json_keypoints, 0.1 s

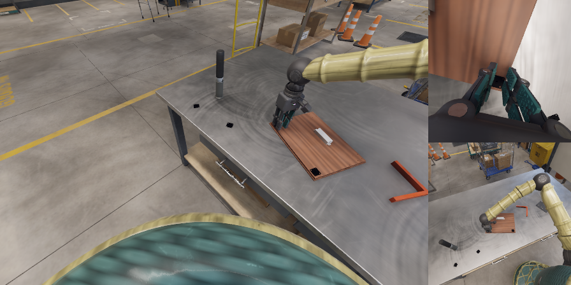R 719 -165 40, 0 0 -100, -50 86 0, 22. Camera 126 14 563, 63 12 -77, 19 -98 0
{"arm": {"points": [719.2, -164.5, 160.4, 729.2, -182.7, 40.4, 708.1, -146.4, 40.5]}}

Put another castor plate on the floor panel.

{"arm": {"points": [716.8, -156.3, 180.1, 724.7, -172.1, 60.1, 707.6, -140.4, 60.2]}}
